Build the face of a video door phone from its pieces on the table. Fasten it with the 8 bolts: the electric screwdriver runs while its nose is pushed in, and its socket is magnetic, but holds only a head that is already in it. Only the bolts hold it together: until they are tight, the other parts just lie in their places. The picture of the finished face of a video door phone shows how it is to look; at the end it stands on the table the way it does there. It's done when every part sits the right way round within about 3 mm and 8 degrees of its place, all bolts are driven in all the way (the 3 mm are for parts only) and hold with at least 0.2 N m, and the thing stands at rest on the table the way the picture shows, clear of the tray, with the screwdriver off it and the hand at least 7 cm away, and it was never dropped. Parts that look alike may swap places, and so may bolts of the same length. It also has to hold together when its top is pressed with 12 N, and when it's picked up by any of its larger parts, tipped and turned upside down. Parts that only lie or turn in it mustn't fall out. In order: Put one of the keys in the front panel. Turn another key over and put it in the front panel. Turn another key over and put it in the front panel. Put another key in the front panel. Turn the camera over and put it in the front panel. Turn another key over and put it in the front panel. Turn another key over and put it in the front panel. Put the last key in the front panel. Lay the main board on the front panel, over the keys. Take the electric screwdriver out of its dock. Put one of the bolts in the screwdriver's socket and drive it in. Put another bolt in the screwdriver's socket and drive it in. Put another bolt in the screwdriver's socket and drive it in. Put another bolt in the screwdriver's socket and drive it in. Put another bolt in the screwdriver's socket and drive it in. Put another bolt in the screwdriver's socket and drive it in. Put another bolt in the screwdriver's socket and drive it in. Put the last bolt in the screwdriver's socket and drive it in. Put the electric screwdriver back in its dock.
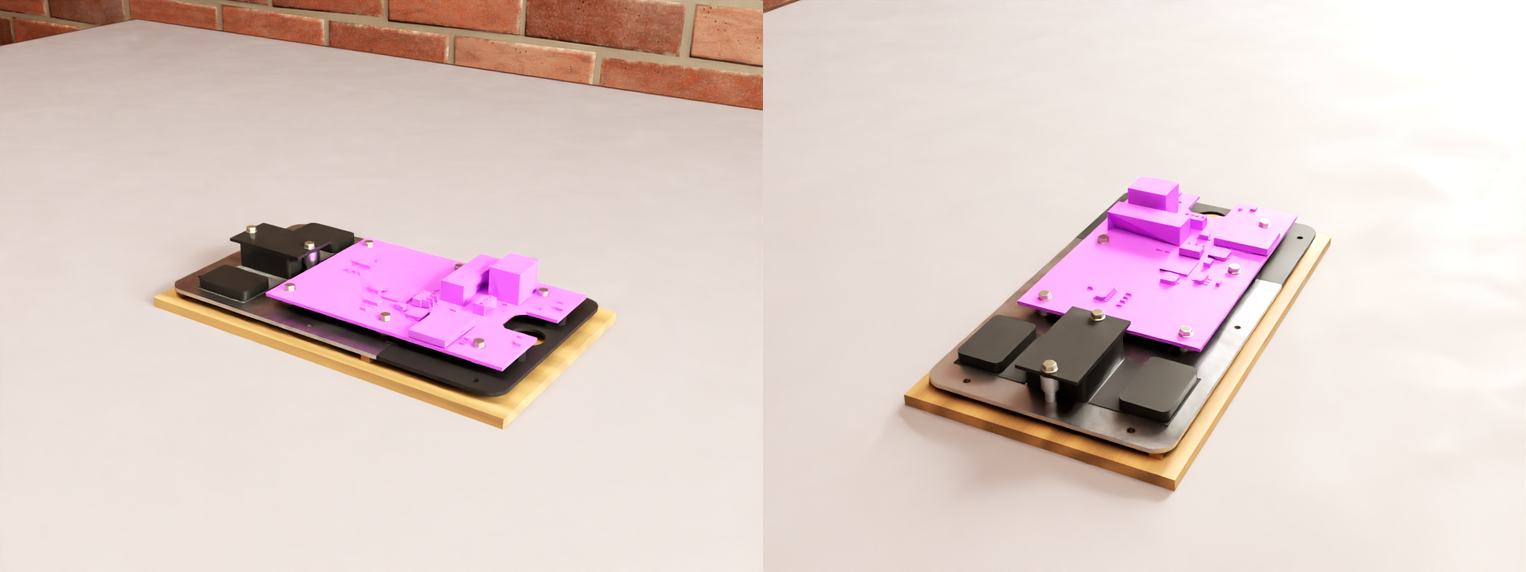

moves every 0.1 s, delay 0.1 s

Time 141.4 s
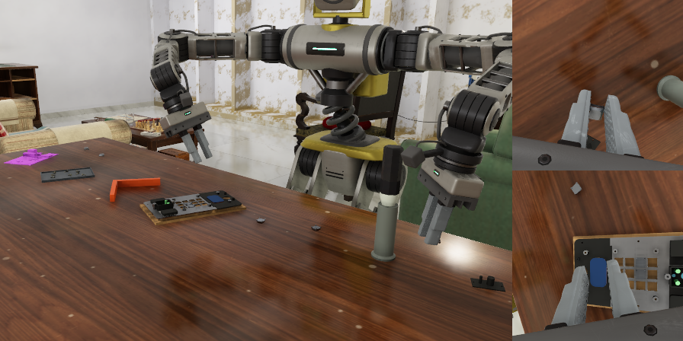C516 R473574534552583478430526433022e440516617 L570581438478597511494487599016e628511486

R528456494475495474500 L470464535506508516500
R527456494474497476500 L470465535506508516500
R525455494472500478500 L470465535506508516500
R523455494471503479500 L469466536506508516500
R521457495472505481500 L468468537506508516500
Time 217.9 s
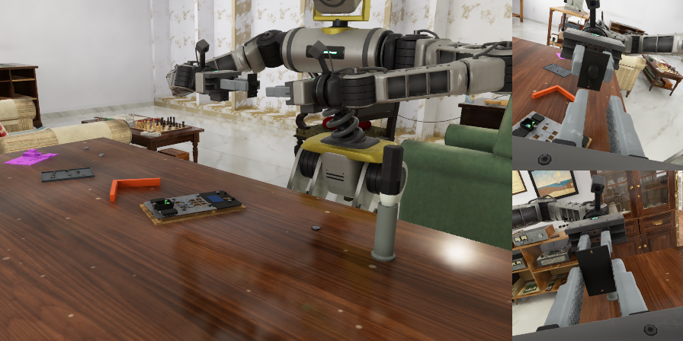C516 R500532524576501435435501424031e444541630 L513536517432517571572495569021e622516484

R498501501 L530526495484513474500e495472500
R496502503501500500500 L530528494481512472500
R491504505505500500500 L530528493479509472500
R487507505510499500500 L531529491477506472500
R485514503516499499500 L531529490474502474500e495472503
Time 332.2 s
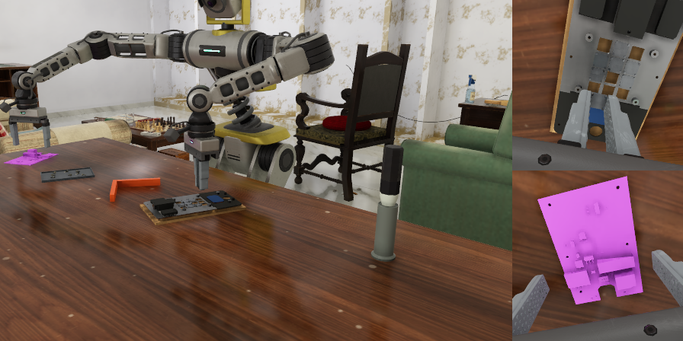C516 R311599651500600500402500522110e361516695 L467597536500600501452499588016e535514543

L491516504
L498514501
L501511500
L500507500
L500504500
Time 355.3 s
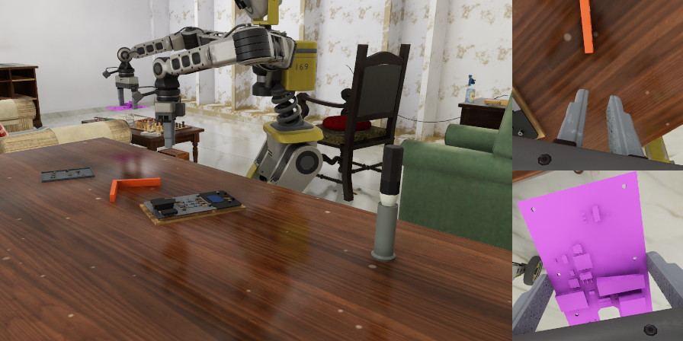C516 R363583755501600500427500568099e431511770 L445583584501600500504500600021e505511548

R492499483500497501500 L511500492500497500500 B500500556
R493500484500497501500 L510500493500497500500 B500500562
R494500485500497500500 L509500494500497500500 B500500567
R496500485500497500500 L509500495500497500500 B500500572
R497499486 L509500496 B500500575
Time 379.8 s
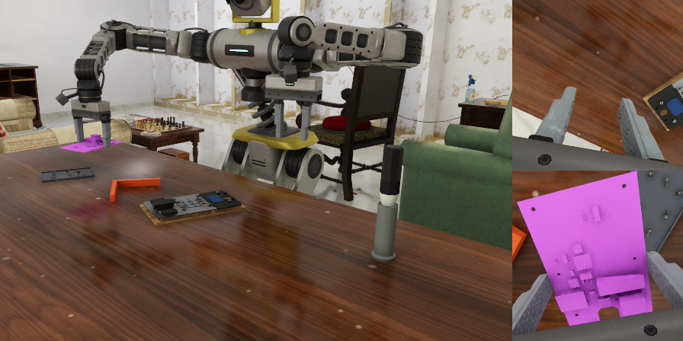C516 R384585597500600501414500551099e383507665 L523556501500600501406500535045e586511535

R546504471500508499500 L540483473500477500503
R545504471499508500500 L538486473499481499500
R544505472499508500500e510499462 L536489474499486499500
R544504472499509500500 L537494475500491500500
R545504472500509500500 L538499476500495500500
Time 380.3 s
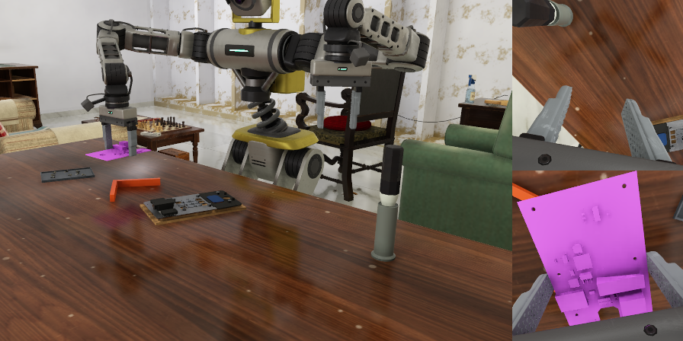C516 R410587580501600500423500564099e388507641 L545547485500600500400500497054e590512539

R546503471500508500500 L538502476
R545502471500508500500 L534503477
R544502471499508500500 L528503480
R544503472499508500500 L521503484
R544502472500508500500 L515502489
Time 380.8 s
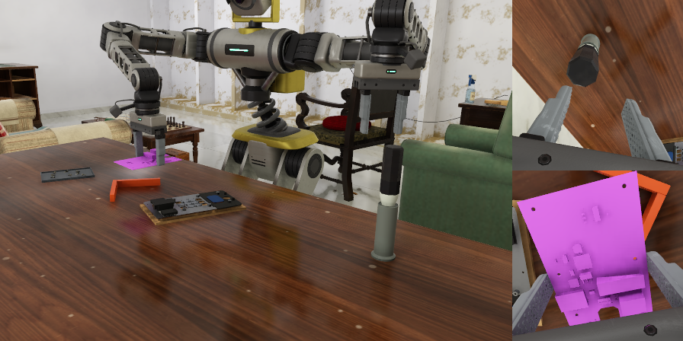C516 R434589565500600500434500575099e400510620 L563548474499600501400499494054e589512538

R545501472500508499500e533503466 L509501493
R545503471499508499500 L504500497e500496500
R544504470499508500500
R543504471500507500500
R540505475500506500500 L500501500
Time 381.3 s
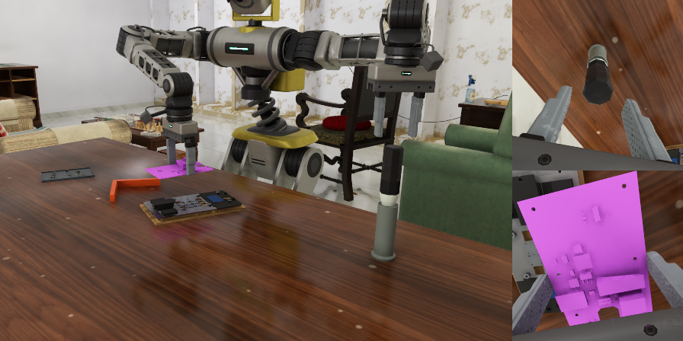C516 R456590551501600500445500584099e415512606 L567548471500600500400500494054e589511538

R531506480499505500500
R522509485499504500500
R513512490499503500500
R507514495
R502515498
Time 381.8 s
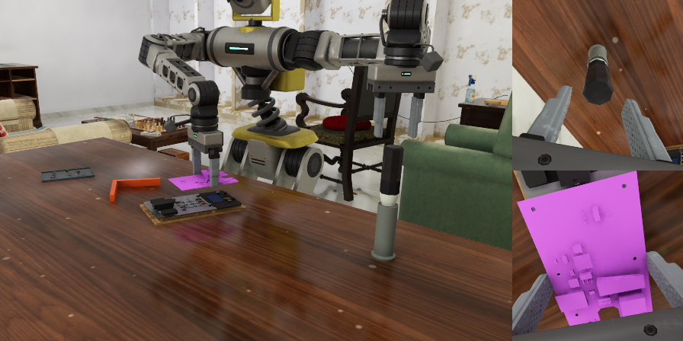C516 R471595541501600500453500588099e432519598 L567549471500600500400500494054e589511538

R500514500
R500512500
R500510500
R500507500
R500504501
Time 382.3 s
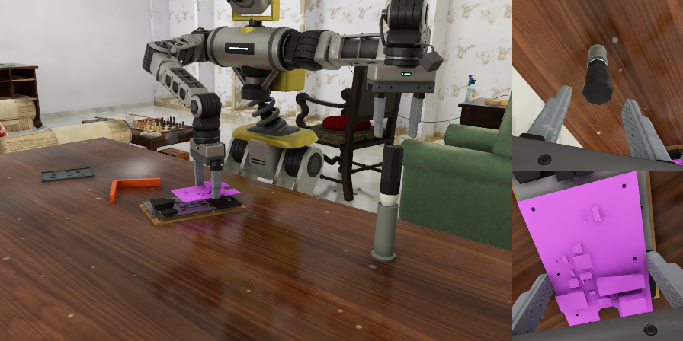C516 R471602541501600500453500588099e434523597 L567549471500600500400500494054e589511538

hold
hold
hold
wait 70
R499500499
R498502499
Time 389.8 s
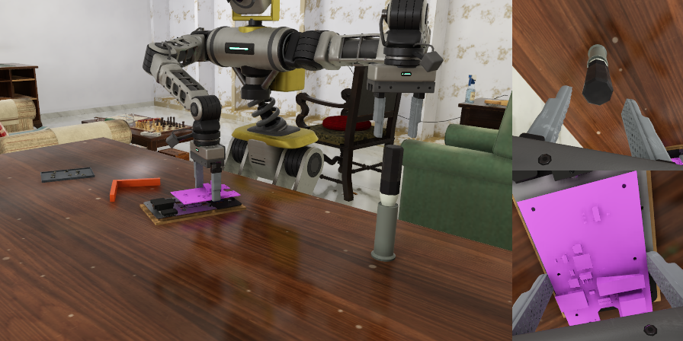C516 R471603541501600500453500588099e434523597 L567549471500600500400500494054e589511538

R497504499
R498505499
R499505500
R500505500
R500504500
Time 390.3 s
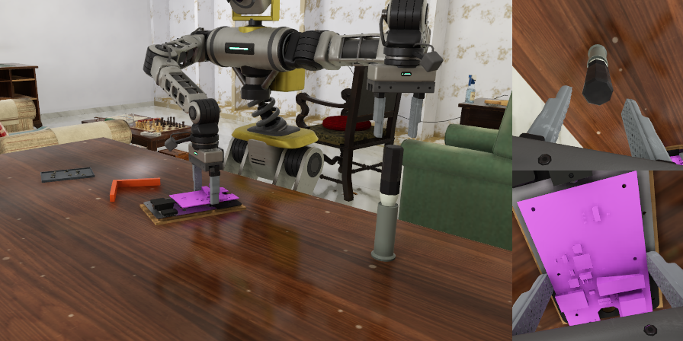C516 R470605540501600500453500588099e434524598 L567549471500600500400500494054e589511538

hold
hold
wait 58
R500500500500500500514
hold
hold
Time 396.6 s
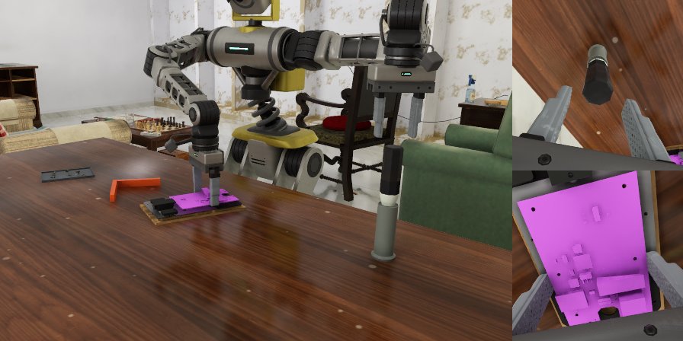C516 R470606540501600500453500588110e434525598 L567549471500600500400500494054e589511538

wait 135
R500499500
R500496500
R500491500
R498486501
R493482504500500500494
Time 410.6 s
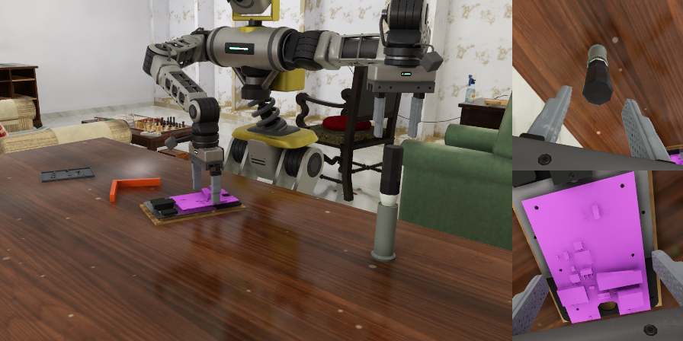C516 R470602541501600500453501588110e433522598 L567549471500600500400500494054e589511538

R486480509500499500500
R478482515500498500492
R469488521500498500500
R462493526501497500491
R457496529501497500500
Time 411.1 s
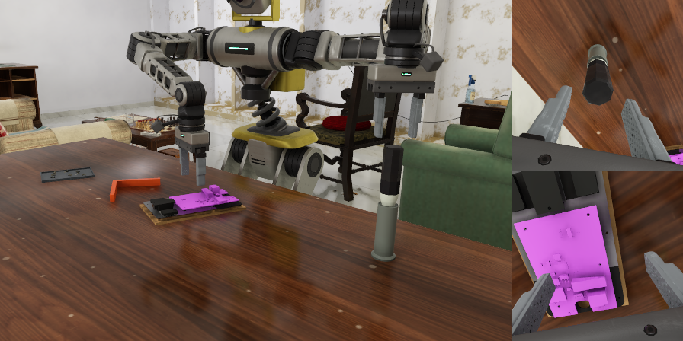C516 R457594550500600500450501587087e417515605 L567549471500600500400500494054e589511538

R455498530500497500490
R454499530500496500500
R454500529501496500491
R454500529501497500500
R454501529501497500490
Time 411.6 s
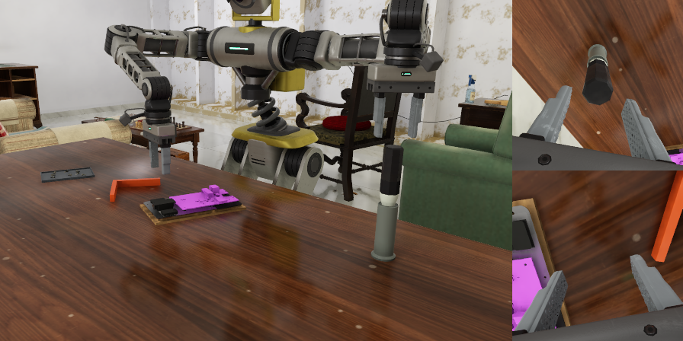C516 R435594564501600500445501583068e401511619 L567549471500600500400500494054e589511538

R454501529500496500500
R455501529500496500491e479495537
R456501530501497500500
R456502530501497500490
R455503531500497500500
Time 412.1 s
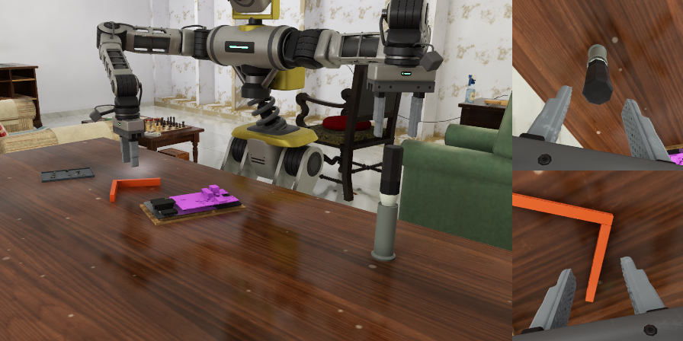C516 R409594581501600500439501579039e387509643 L567549471500600500400500494054e589510538

R455502531500497501491
R455502530500496501500
R455502529501496500490
R455503530501497500500
R456504531500497500492e498500530
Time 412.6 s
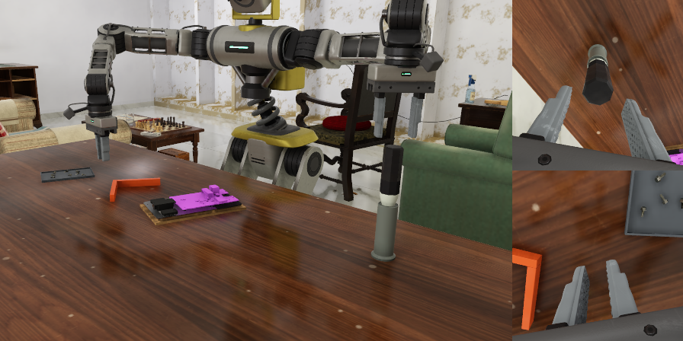C516 R385595597501600500434501575020e383510663 L567549471500600500400500494054e589510538

R458506529500497500500 Le499503500
R461507525500497501497e500504519
R469508519
R479506513500498500500
R489507509
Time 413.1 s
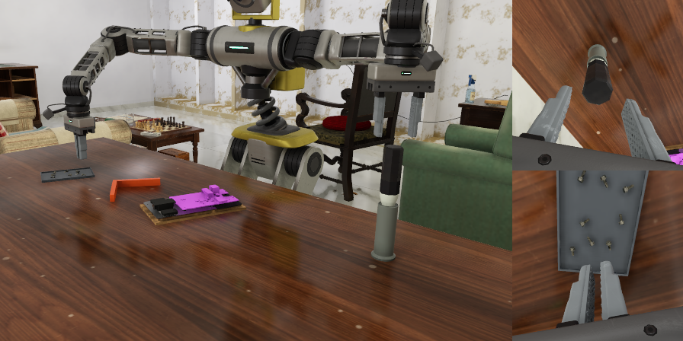C516 R367599609501600500431501572009e383512672 L567549471500600500400500494054e589510538

R495505504
hold
hold
R500500499
hold
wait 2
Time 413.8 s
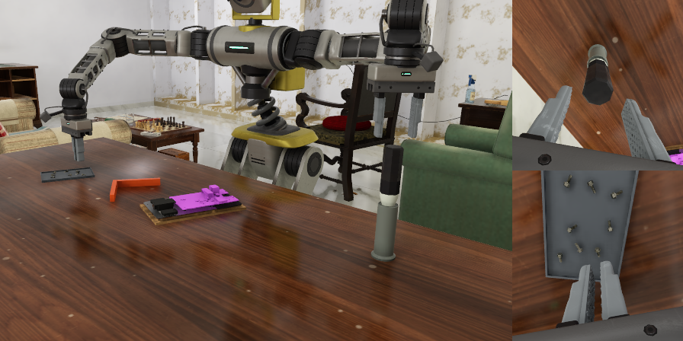C516 R366600610501600500431501572009e383513672 L567549471500600500400500494054e589510538

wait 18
R500502501
R501506501
R501511501
R500515502
R500516502
R500515501
